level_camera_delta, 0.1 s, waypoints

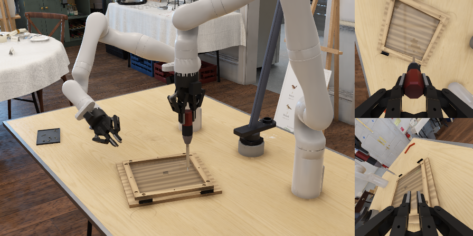R -238 707 1552, 59 36 -72, -69 69 -22, 12. L 21 553 1392, 0 100 -1, 80 0 60, 32. Camera 821, -1 37 93, 100 2 0

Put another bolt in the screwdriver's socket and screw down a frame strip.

R489502509512506492501 L524507491501500499490
